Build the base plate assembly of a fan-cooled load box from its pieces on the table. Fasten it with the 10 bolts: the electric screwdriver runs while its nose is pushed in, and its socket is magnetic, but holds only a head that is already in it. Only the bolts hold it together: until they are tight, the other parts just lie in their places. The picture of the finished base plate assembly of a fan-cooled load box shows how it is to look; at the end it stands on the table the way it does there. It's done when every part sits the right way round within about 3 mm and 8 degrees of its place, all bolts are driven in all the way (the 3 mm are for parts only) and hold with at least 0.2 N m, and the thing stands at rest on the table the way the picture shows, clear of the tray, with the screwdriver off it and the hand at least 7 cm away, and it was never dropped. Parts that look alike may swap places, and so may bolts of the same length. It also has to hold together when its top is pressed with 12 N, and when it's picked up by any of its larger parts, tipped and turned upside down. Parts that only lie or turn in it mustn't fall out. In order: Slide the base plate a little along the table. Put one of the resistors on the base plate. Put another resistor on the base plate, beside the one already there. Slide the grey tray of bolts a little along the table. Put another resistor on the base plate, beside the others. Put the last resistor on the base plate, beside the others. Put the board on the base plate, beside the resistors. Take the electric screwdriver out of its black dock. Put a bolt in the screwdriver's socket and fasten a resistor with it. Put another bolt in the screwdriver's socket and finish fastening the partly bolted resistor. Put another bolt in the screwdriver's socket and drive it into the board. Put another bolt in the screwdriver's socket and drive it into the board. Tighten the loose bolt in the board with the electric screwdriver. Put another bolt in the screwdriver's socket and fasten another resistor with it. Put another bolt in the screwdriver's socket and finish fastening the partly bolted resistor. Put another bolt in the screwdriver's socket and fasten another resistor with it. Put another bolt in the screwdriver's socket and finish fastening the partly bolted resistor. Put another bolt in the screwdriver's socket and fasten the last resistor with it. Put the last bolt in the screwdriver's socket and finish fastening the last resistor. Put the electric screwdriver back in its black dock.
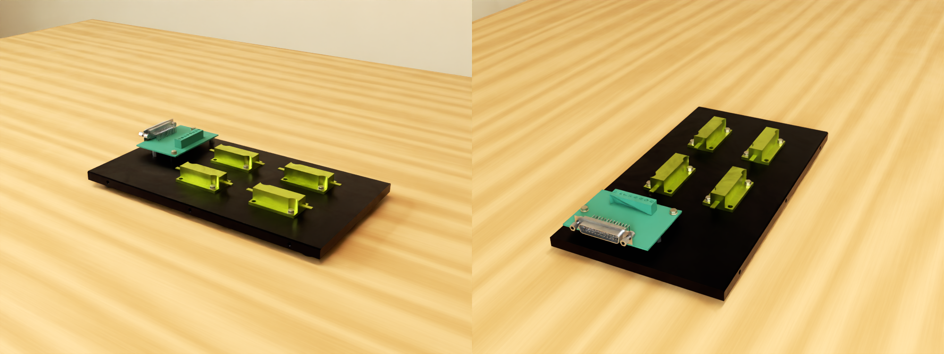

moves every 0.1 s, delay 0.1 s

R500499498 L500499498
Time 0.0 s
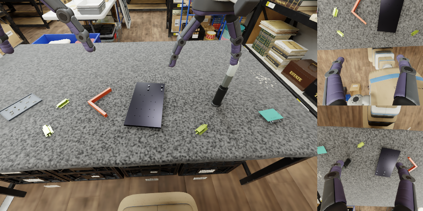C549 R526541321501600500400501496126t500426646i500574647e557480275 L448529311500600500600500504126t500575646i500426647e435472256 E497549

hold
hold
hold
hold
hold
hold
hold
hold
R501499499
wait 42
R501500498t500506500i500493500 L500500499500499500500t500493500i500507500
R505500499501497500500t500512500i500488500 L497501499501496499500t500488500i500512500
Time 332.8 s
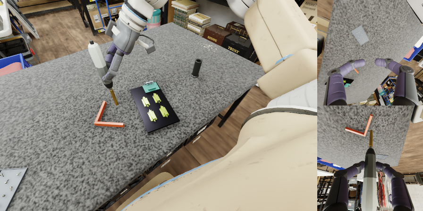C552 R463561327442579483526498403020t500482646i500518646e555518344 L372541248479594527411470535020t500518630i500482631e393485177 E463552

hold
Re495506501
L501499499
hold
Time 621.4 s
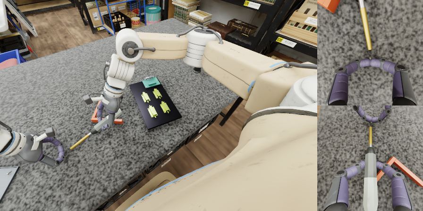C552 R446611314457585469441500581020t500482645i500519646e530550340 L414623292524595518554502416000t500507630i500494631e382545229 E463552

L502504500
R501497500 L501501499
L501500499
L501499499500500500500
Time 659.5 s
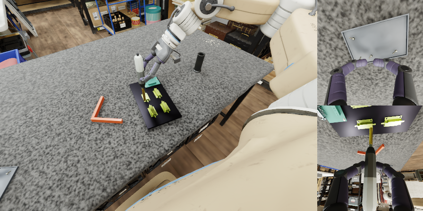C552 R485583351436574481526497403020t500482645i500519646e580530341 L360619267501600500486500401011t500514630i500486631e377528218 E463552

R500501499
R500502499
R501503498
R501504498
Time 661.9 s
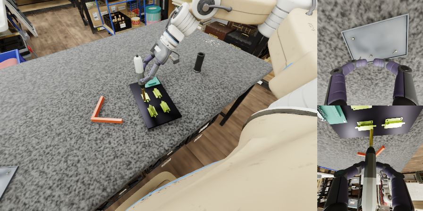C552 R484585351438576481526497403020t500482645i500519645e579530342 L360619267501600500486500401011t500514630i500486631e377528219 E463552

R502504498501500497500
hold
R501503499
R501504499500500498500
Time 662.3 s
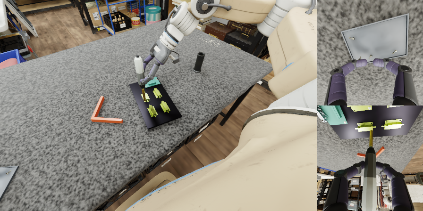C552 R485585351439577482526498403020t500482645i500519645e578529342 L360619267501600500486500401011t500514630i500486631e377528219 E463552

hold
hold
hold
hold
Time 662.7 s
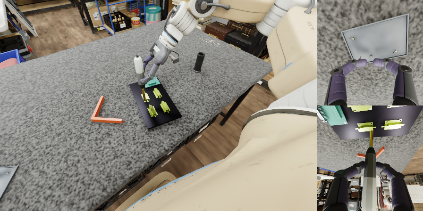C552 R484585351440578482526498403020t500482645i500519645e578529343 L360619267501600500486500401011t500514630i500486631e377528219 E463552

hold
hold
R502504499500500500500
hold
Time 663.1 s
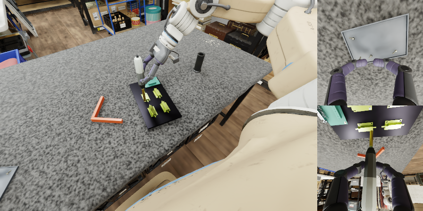C552 R484585351440578482526498403020t500482645i500519645e577529343 L360619267501600500486500401011t500514630i500486631e377528219 E463552

R502504498499501500500i500455470
hold
R501504498500500500500
hold
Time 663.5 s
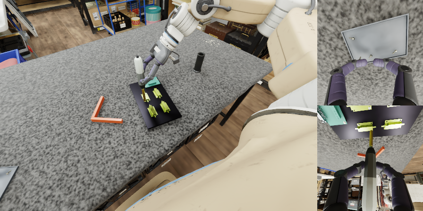C552 R484585351439577482525497403020t500482645i500519645e578530342 L360619267501600500486500401011t500514630i500486631e377528219 E463552

hold
hold
R502504499i500456472
Rt500534481
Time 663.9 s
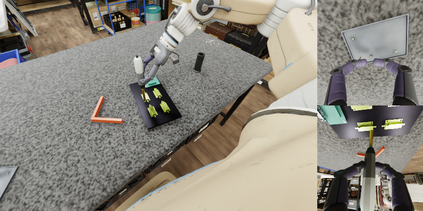C552 R484585351438577482526498404020t500481646i500518645e578530342 L360619267501600500486500401011t500514630i500486631e377528219 E463552

hold
hold
hold
hold
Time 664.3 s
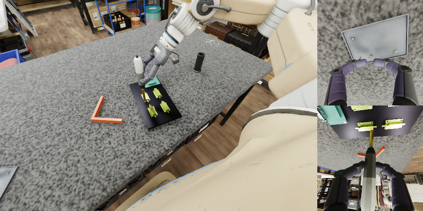C552 R484585351438577482526498403020t500482646i500518645e578530342 L360619267501600500486500401011t500514630i500486631e377528219 E463552

Re484554506
R502503499 L501500499
R504502500 L501502500500499500500
R503499500e496507501 L501503501
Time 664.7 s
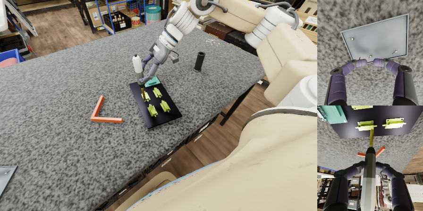C552 R484584351438577482526498403020t500482646i500518645e576539344 L361619267501600500486500401011t500514630i500486631e377528219 E463552

R500495498 L502506500500499500500e501504505
R500492498 L501507499500499500500
R499488498 L501504499
R499487498t500534481e496490501 L501504498
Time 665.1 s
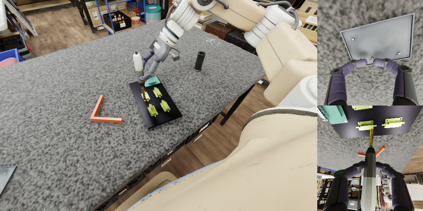C552 R484582351439577482526497403020t500482646i500518645e575539343 L361621267501600500487500401011t500514630i500486631e377528219 E463552

R500488499
R501491499
hold
hold
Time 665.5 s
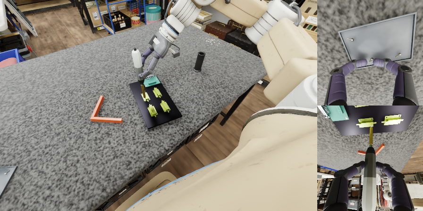C552 R484578351439577482526497403020t500482646i500518645e575536344 L361622267501600500488500401011t500514630i500486631e377529219 E463552

hold
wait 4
L499501498
L498503498
L499503498
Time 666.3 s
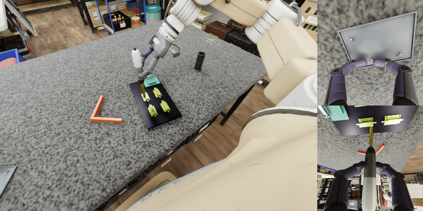C552 R484578351439577482526497403020t500482646i500518645e574536344 L360623267501600500488500401011t500514630i500486631e377529219 E463552

L501503499
L501503499
L501498499
Lt500500501
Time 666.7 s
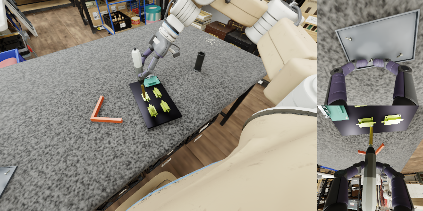C552 R484578351439577482526497403020t500482646i500518645e574536344 L360624267501600500488500401010t500514629i500487630e377530219 E463552

L500499499
hold
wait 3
Lt500495500i500505500
hold
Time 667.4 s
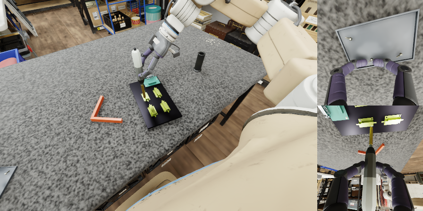C552 R484578351439577482526497403020t500482646i500518645e574536344 L360623267501600500488500401011t500514630i500486630e377530219 E463552

Li500505500
Lt500497500i500505500
Lt500497500i500505500
L501500498t500496500
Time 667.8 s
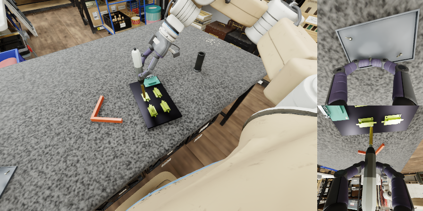C552 R484578351439577482526497403020t500482646i500518645e574536344 L360623267501600500488500401000t500509630i500492630e377530219 E463552

Lt500500499i500501499
Lt500499498i500505497
hold
Lt500497498i500506497
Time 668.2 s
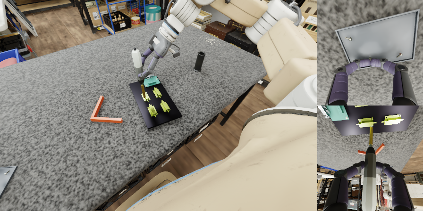C552 R484579351439577482526497403020t500482646i500518645e574536344 L360624267501600500488500401000t500508629i500494630e377530219 E463552

Lt500496498
Li500507497
Lt500495498i500507496
Lt500495497i500508495
Lt500494497i500509495
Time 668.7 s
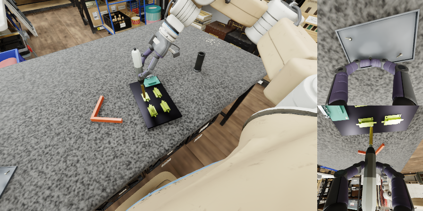C552 R484579351439577482526497403020t500482646i500518645e574536344 L360624267501600500488500401000t500508630i500494630e377530219 E463552

Lt500494496i500510494
Rt500534480 Lt500493496
Li500511493e498521499
Lt500492495i500512492
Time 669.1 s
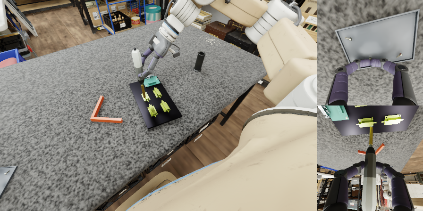C552 R484579351439577482526497403020t500482646i500518645e574536344 L360624267501600500488500401000t500508630i500494630e377530219 E463552

L500497497i500513492
Rt500533481 L500493499t500492495
L501488499e502490503
Re497500501 L501485498
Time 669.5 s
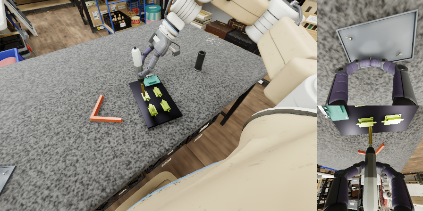C552 R484577351439577482526497403020t500482645i500519646e574536344 L360621267501600500488500401000t500507630i500494630e376533218 E463552

L501486497
L500488499
L501496498
Li500513491
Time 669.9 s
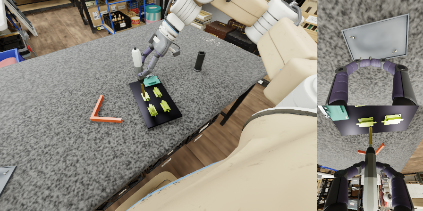C552 R484578351439577482526497403020t500482645i500519646e574536344 L360617267501600500488500401000t500507630i500494630e376528218 E463552

hold
hold
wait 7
R498497499499502499500 L503498499500499500500
R495494499497505498500e493493502 L506497500500498500500
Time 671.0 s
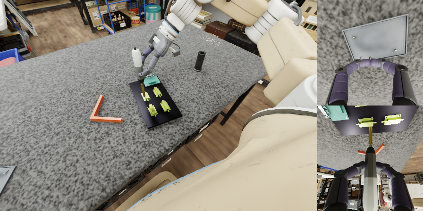C552 R484577351439577482526497403020t500482645i500519646e574536344 L360616267501600500488500401000t500507630i500494630e377528218 E463552

R489492499493510497500e489487502 L511496503501495499500e502497504
R483490499490516495500 L518496507501492497500
R477490499486523493500e474482503 L528496512502489496500e504495507
R474496499481529490500e468484502 L537502513502486494500
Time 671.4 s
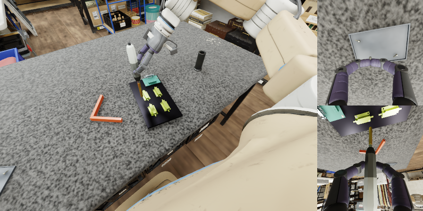C552 R479575351440578483511487401020t500482645i500519646e570532344 L364615269503600501495501400000t500507630i500494630e377527218 E463552

R472497499479533489500e465484501 L543500517502483493500e503504508
R472502498478536488500 L547501520502482493500
R475507497477537488500e465492499 L550501522503481493500
R480512495477537489500 L550504521503480492500
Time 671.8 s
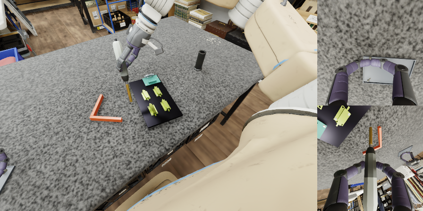C552 R468574351446583485463461416020t500482645i500519646e556525345 L382614276511599505518503402000t500507630i500494630e378527220 E463552

R484513492477536489500e474501498 L549503520503481492500
R488516487476537488500e477502498 L548502520503481492500
R490516483476537488500 L543503517502483493500
R492516479477536488500e484507498 L534505513502486494500
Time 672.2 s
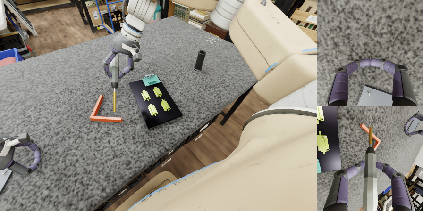C552 R460581347452586483421449465020t500482645i500519646e545525344 L403617286519597513545503411000t500507630i500494630e380533225 E463552

R493516475477536488500 L525507510502490496500
R494515471477536488500 L516507507501494497500
R493515466478536489500 L509505504501497498500
R494520463478535489500e490522499 L504506500
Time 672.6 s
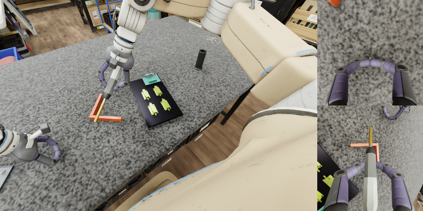C552 R456587337457587477411463526020t500482645i500519646e540528343 L415618290523596518559501419000t500507630i500494630e382537228 E463552

R493521464480530490500i500455471 L500503499
R492522467483525492500
R491524472487520494500
R490520477491514496500
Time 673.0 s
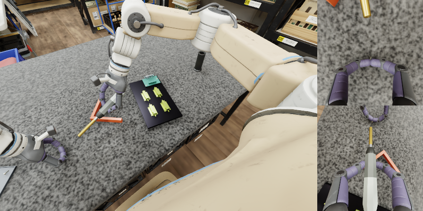C552 R452599323458586471430490571020t500482645i500519646e535541343 L415622291523595519560501420000t500507630i500494630e382540229 E463552

R490517481494509498500
R491512487497504499500
R493507492
R495504495
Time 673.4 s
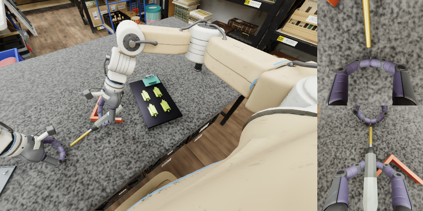C552 R448607315457585469441500581020t500482645i500519646e531547341 L415622291523595519560501420000t500507630i500494630e382540229 E463552

hold
hold
R501498499
R501498499
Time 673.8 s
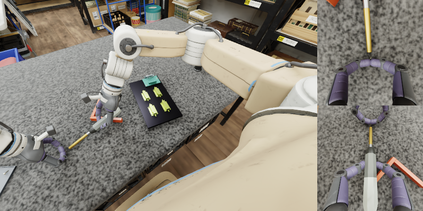C552 R446609314457585468441500580020t500482645i500519646e530548340 L415622291523595519560501420000t500507630i500494630e382540229 E463552

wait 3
L501500499
hold
L501500499
L501500499
L501501499
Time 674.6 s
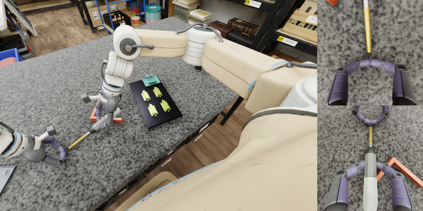C552 R446609314457585469441500580020t500482645i500519646e530548340 L415623291523595519560501420000t500507630i500494630e382540229 E463552

hold
Lt500493496i500512492
Lt500496498i500509495
Lt500498499i500505497
Le501518500
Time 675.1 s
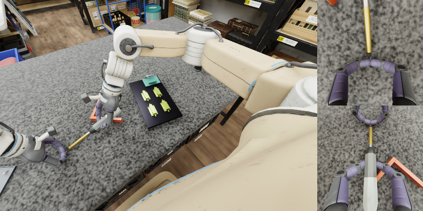C552 R446609314457585469441500580020t500482645i500519646e530548340 L415623291523595519560501420000t500507630i500494630e382540229 E463552

hold
L500500499
Lt500497498i500506496
Lt500496498i500507496
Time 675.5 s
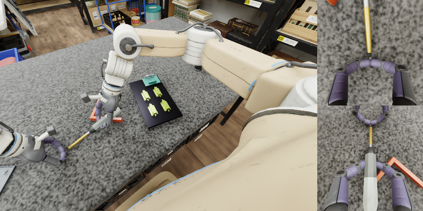C552 R446608314457585469441500580020t500482645i500519646e530548341 L415622291523595519560501420000t500508629i500494630e382544228 E463552

hold
Lt500495498i500508495
Lt500495497i500509494
Lt500494497i500510494
Li500511493
Lt500493496
Li500512492
Lt500492496i500513492
Lt500492495i500513491
hold
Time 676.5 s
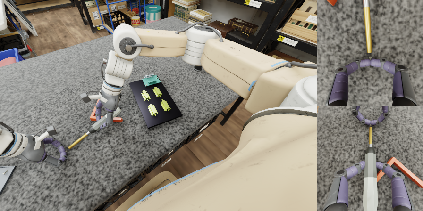C552 R446608314457585469441500580020t500482645i500519646e530548341 L415622291523595519560501420000t500507629i500495630e382544228 E463552

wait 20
R500501498
R499504496i500455470
R499503496
R499501496
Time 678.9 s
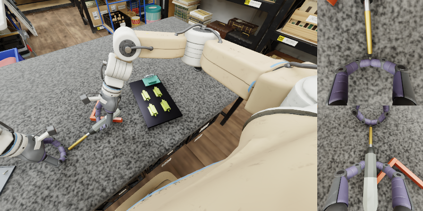C552 R446610313457585468441500580020t500482645i500519646e529549340 L415622291523595519560501420000t500507629i500495630e382544228 E463552

R498499497
R498499497 Lt500492496
R498499497
R499499497
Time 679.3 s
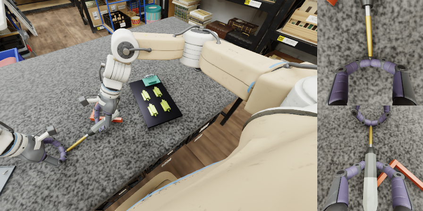C552 R444610312457585468441500580020t500482645i500519646e528549340 L415622291523595519560501420000t500507629i500495630e382544228 E463552

R498498497
R498498497
R497498496
R496498495
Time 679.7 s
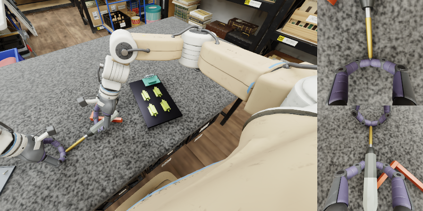C552 R444610312458585469441500581020t500482645i500519646e527550339 L415622291523595519560501420000t500507629i500494630e382544228 E463552

R496498495
R496498495t500533482
R496498495
R496498495
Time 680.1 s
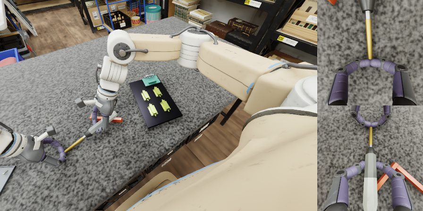C552 R442610311458585469441500581020t500483645i500519646e526550339 L415622291523595519560501420000t500507629i500494630e382544228 E463552

R496499494 Li500514490
hold
R498499496 Lt500493496i500513491
Li500513492
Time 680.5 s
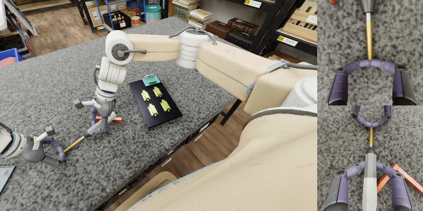C552 R442610310458585469441500581020t500482645i500519645e525550338 L414622291523596519560501420000t500507629i500494630e382544228 E463552

Lt500495497i500511493
R499498497 Lt500496499i500509495
R501498498e499497500 Lt500498500i500506497
R503498500
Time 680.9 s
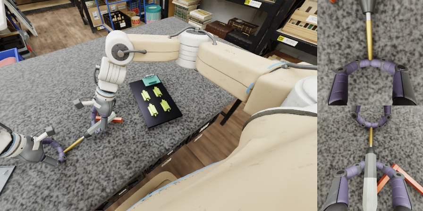C552 R442610310458585469441500581020t500482645i500519645e525550338 L414623291523596519560501420000t500507629i500494630e382544228 E463552

R504498501
R504498501
hold
hold
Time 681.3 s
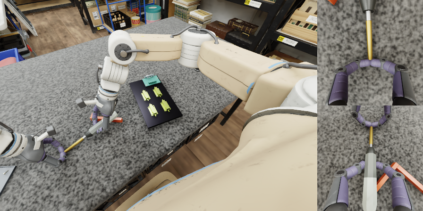C552 R443610311457585469441500581020t500482645i500519646e526549339 L415623291523595519560501420000t500507630i500494630e382544228 E463552

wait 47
Lt500499499i500503498
Lt500499500i500501500
R502497500 L501497498t500502500i500498500
R503497500 L499493497t500504500i500496500
R504495501 L495489495500501501500t500502500i500498500
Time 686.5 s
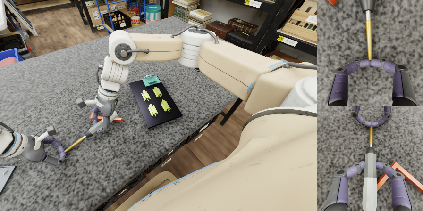C552 R443610311457585469441500581020t500482645i500519646e527549339 L415622291523595519560501420000t500508630i500494630e382544228 E463552

R506491503 L490486491500503502500t500503500i500495500
R509486506 L483485486499507503500t500503500
R513480509501499500500 L475487480499512503500e493480487
R517475514503496501500 L468490474499516505500e492476484
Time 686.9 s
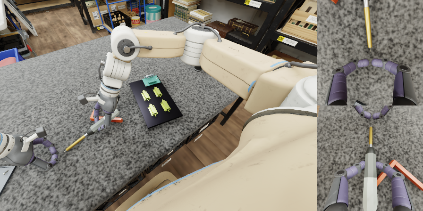C552 R445607313457585469441500580020t500482645i500519646e529548340 L410618288522596517556503417006t500512630i500489630e380540225 E463552

R520469520506492503500 L462493469498520507500e492476482
R521468526510486505500e519476508 L459497466498522507500
R521471530514479506500e519468506 L457497466498523507500
R520471532518473508500 L456495467498523508500e497483485
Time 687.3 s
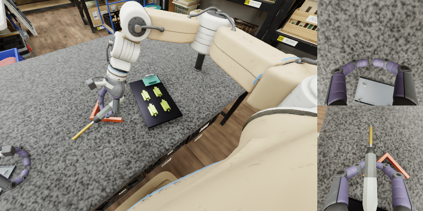C552 R453596321457586471432491573020t500482645i500519646e537539344 L394615275517598510530505405009t500513630i500488630e376531216 E463552

R522477532521469510500 L456498466497523508500
R522476533524465512500 L456495469498523508500
R524483530526464511500 L460500468498521508500e498493486
R523480526526463512500 L465499472498519507500
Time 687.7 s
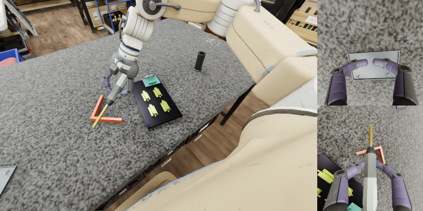C552 R462587335456587479412463530020t500482645i500519646e547528345 L375615262509600504496504400009t500513630i500488630e373527208 E463552

R524480519525463512500 L474501477498515506500
R526480515525463512500 L482502484499510504500
R528481510526464511500 L490502490499506503500
R531481507526463512500 L496502495
